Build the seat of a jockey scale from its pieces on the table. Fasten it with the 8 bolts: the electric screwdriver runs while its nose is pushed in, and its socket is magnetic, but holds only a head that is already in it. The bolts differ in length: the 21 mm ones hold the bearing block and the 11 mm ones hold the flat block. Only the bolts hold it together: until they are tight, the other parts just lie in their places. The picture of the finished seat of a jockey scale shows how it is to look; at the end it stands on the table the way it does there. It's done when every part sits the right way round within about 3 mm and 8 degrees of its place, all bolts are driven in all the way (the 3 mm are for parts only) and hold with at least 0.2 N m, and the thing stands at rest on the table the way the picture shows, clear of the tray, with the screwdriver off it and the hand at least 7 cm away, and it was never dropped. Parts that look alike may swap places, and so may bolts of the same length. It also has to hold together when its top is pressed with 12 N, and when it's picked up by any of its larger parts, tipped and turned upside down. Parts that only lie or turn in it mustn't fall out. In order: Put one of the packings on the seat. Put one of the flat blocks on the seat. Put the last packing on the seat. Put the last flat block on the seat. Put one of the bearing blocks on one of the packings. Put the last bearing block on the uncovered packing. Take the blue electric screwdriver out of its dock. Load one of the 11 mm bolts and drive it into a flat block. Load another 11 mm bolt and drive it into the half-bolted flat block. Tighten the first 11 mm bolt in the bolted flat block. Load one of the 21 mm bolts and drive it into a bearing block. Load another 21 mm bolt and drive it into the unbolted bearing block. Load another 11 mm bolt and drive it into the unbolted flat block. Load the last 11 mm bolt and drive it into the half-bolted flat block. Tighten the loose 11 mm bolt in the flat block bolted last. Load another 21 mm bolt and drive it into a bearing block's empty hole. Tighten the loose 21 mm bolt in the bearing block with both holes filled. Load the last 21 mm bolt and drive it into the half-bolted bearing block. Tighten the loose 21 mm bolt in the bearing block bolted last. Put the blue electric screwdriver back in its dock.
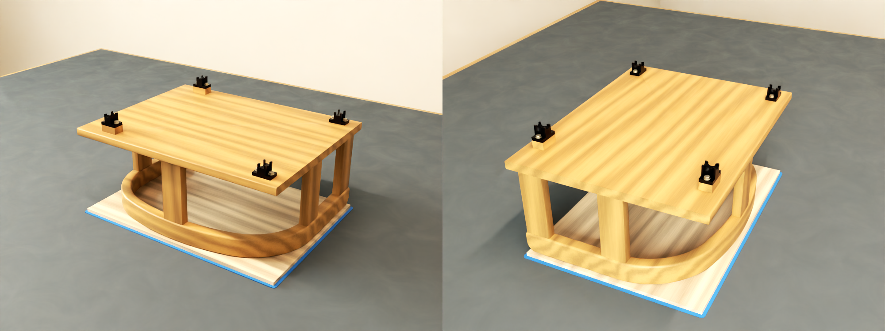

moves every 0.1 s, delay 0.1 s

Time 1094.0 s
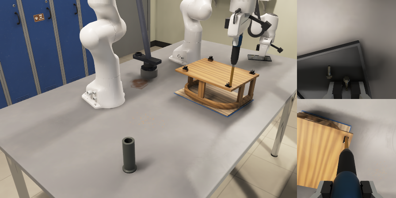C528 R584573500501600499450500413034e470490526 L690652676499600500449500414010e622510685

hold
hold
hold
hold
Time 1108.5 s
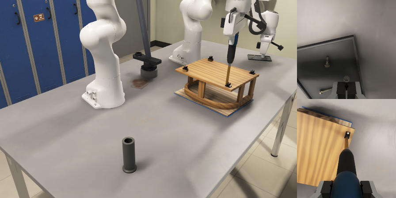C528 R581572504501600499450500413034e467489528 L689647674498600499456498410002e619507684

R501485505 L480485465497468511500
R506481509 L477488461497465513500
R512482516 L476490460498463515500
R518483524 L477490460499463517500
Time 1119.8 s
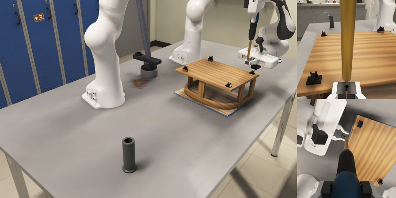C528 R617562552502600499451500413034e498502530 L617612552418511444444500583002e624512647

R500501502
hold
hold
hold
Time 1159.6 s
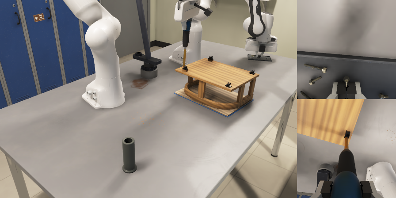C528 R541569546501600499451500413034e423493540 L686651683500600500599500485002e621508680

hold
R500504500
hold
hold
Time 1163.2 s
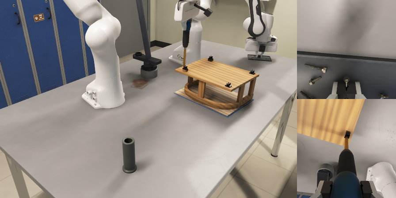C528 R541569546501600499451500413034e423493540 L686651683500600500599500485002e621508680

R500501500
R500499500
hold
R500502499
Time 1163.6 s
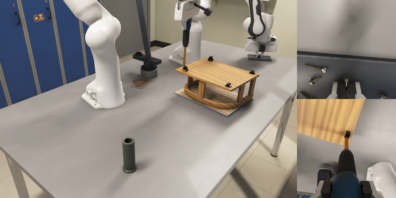C528 R541569547501600499451500413034e423493540 L686651683500600500599500485002e621508680

R500504499
R500504500
R499505500
R499505500
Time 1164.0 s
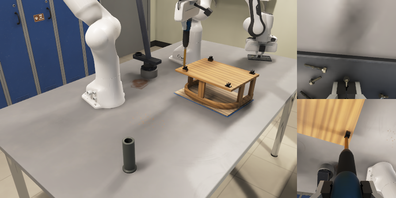C528 R541569546501600499451500413034e423493540 L686651683500600500599500485002e621508680

R499505500
R500505500
hold
R500505499
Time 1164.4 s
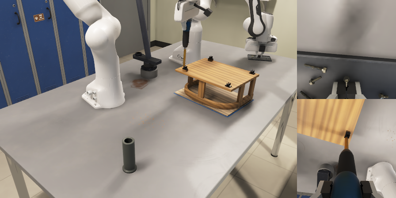C528 R541569547501600499451500413034e423493540 L686651683500600500599500485002e621508680

hold
hold
hold
hold
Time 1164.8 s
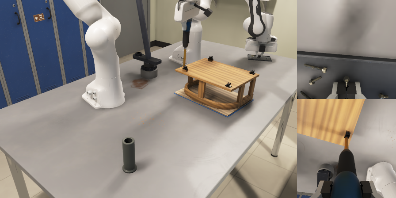C528 R541569546501600499451500413034e423493540 L686651683500600500599500485002e621508680

hold
hold
hold
hold
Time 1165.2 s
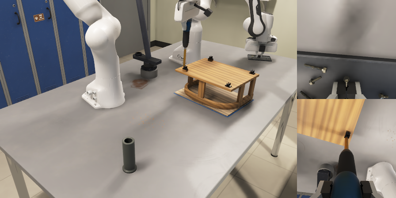C528 R541569546501600499451500413034e423493540 L686651683500600500599500485002e621508680

hold
hold
hold
R499503500
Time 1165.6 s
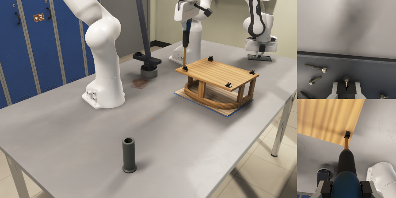C528 R541569546501600499451500413034e423493540 L686651683500600500599500485002e621508680

R500500500
R500497500
R500496499
R500497499
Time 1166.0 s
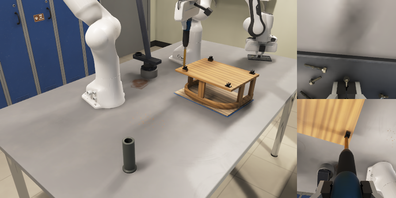C528 R541568547501600499451500413034e422493540 L686651683500600500599500485002e621508680

R500497500
hold
hold
hold
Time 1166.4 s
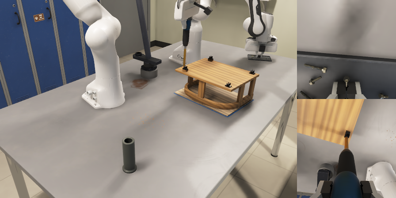C528 R541568546502600499451500413034e422493540 L686651683500600500599500485002e621508680

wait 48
R499500500
R499501500
R500501501
R500501501
hold
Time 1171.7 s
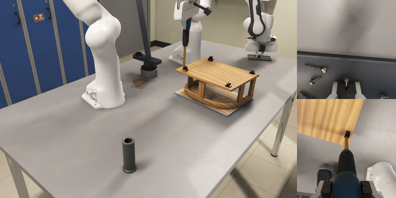C528 R541568547502600499451500413034e422493540 L686651683500600500599500485002e621508680

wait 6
R500499499
R500498499
hold
hold
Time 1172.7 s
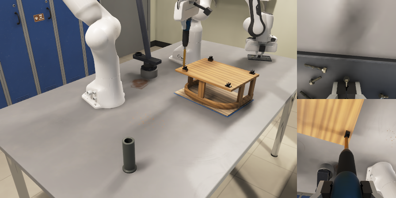C528 R540568546502600499451500413034e422493540 L686651683500600500599500485002e621508680

hold
R500500500
R500501500
hold
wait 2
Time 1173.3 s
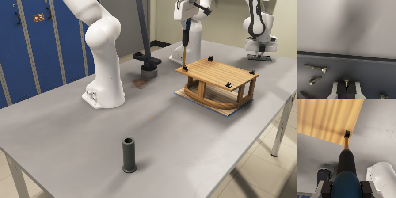C528 R540568546502600499451500413034e422493540 L686651683500600500599500485002e621508680

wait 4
R500501500
R500502500
R500503500
R500504500
R500504501
hold
hold
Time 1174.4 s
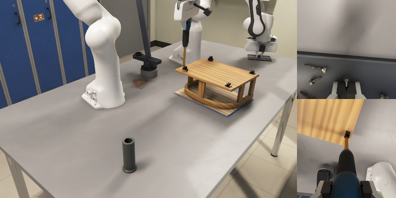C528 R540569547501600498451499413034e422493540 L686651683500600500599500485002e621508680

hold
R500504499
hold
hold
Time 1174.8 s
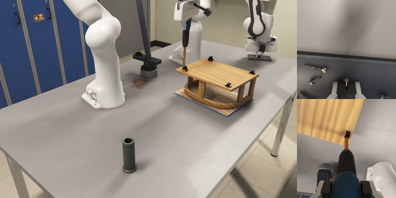C528 R541569547501600499451500413034e422493540 L686651683500600500599500485002e621508680

hold
hold
hold
R499504500
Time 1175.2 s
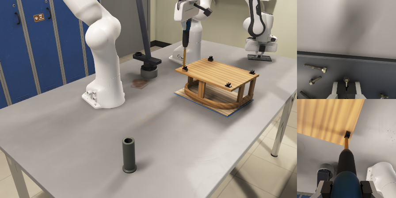C528 R541569546501600499451500413034e422493540 L686651683500600500599500485002e621508680

hold
hold
hold
R500504500
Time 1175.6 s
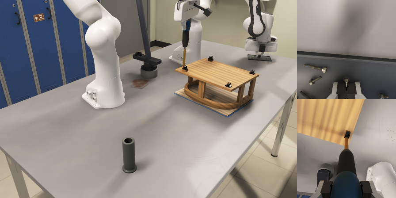C528 R540569547501600499451500413034e422493540 L686651683500600500599500485002e621508680

hold
hold
hold
hold
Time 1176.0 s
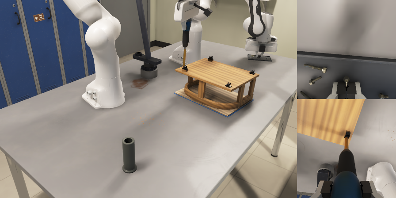C528 R541569547501600499451500413034e422493540 L686651683500600500599500485002e621508680

hold
hold
hold
hold
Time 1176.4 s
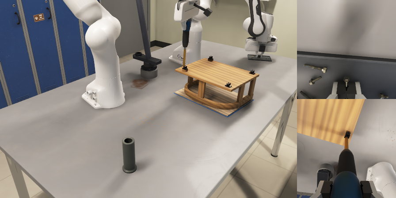C528 R541569547501600499451500413034e422493540 L686651683500600500599500485002e621508680

R500505499
hold
hold
hold
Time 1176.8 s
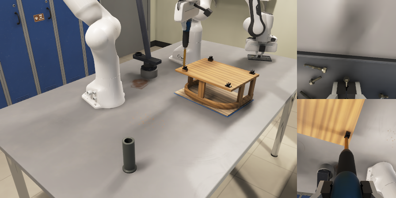C528 R541569547501600499451500413034e422493540 L686651683500600500599500485002e621508680

R499505500
hold
hold
hold
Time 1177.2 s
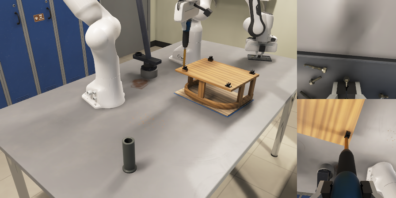C528 R541569547501600499451500413034e422493540 L686651683500600500599500485002e621508680

hold
hold
hold
hold
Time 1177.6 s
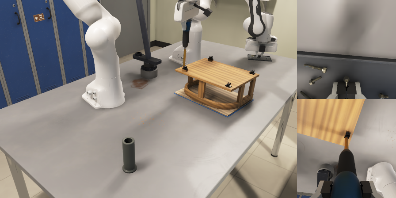C528 R541569547501600499451500413034e422493540 L686651683500600500599500485002e621508680

hold
hold
hold
hold
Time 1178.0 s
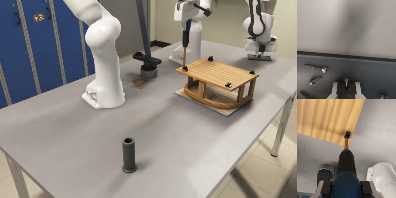C528 R541569547501600499451500413034e422493540 L686651683500600500599500485002e621508680

hold
hold
hold
hold
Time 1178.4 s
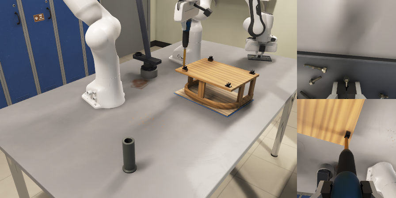C528 R541569547501600499451500413034e422493540 L686651683500600500599500485002e621508680

R500504500
R500501499
R499498499
R499496499
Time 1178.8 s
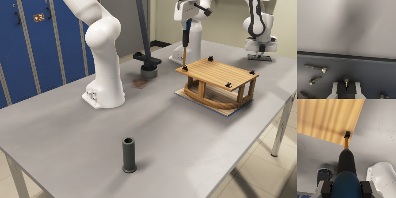C528 R541569547501600499451500413034e422493540 L686651683500600500599500485002e621508680

R500497500
R500497500
hold
hold
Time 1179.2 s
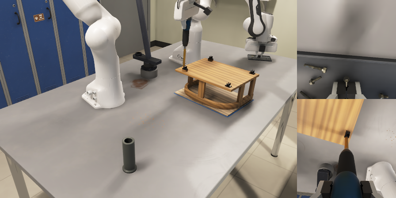C528 R540568546502600499451500413034e422493540 L686651683500600500599500485002e621508680

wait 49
R501499500
hold
R502500499
hold
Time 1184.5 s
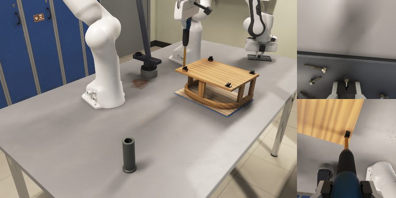C528 R541568546502600499451500413034e422493540 L686651683500600500599500485002e621508680

R500501500
R500501500
R500501500
hold
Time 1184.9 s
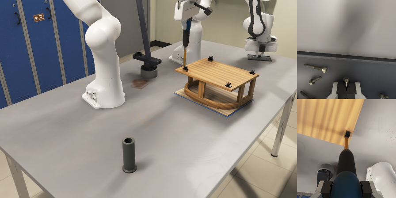C528 R541568546502600499451500413034e422493540 L686651683500600500599500485002e621508680

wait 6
R500499500
R500498500
R500497500
hold
R500499500
R500501500
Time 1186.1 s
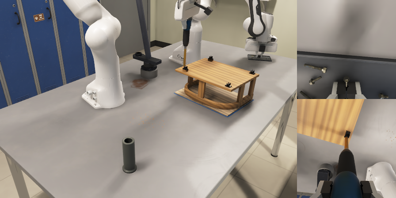C528 R541568546502600499451500413034e422493540 L686651683500600500599500485002e621508680

R500501500
R500501500
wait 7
R500501500
R500503500
R500504500
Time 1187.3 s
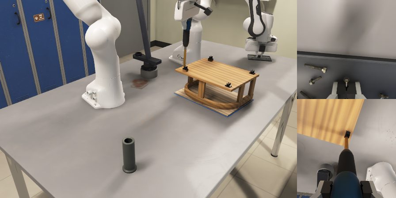C528 R541568546502600499451500413034e422493540 L686651683500600500599500485002e621508680

R500504500
hold
hold
R500503500
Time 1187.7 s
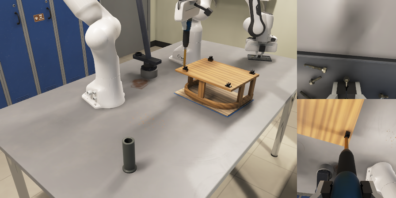C528 R541569546501600499451499413034e423493540 L686651683500600500599500485002e621508680

hold
hold
R500504500
hold
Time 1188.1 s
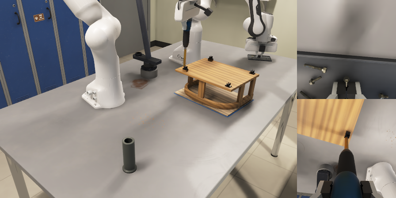C528 R541569546501600499451499413034e423493540 L686651683500600500599500485002e621508680

hold
hold
hold
hold
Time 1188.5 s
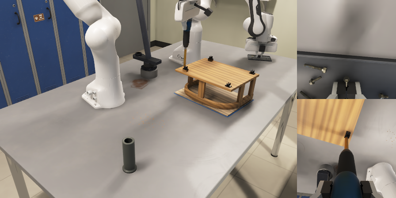C528 R541569546502600499451500413034e423493540 L686651683500600500599500485002e621508680

hold
R499504500
hold
hold
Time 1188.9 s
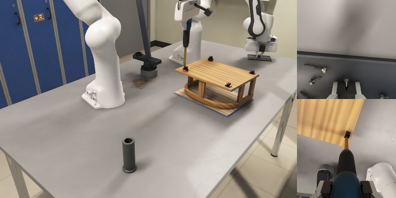C528 R541569546502600498451499413034e423493540 L686651683500600500599500485002e621508680

hold
R500504500
hold
hold
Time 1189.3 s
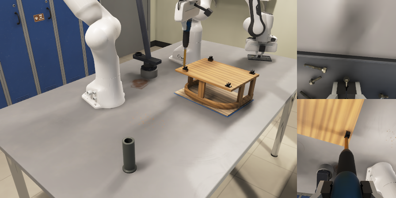C528 R541569546501600499451499413034e423493540 L686651683500600500599500485002e621508680

hold
hold
R499505500
hold
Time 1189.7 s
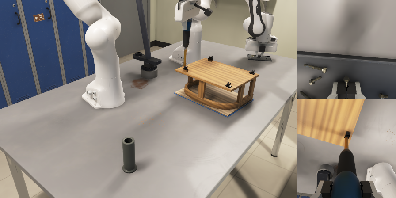C528 R541569546502600499451500413034e423493540 L686651683500600500599500485002e621508680

hold
hold
hold
R500505500
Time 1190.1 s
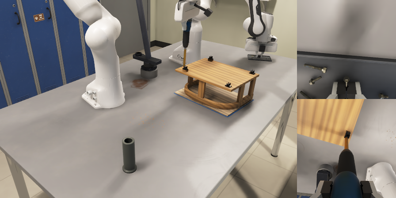C528 R541569546501600499451499413034e423493540 L686651683500600500599500485002e621508680

hold
hold
hold
hold
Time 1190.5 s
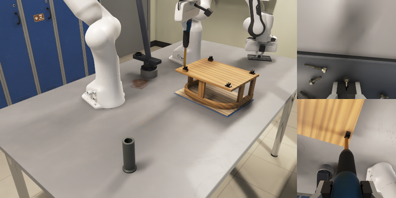C528 R541569546502600499451500413034e423493540 L686651683500600500599500485002e621508680

hold
hold
hold
hold
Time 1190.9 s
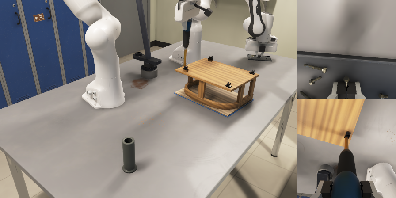C528 R541569546502600499451500413034e423493540 L686651683500600500599500485002e621508680

hold
hold
hold
hold
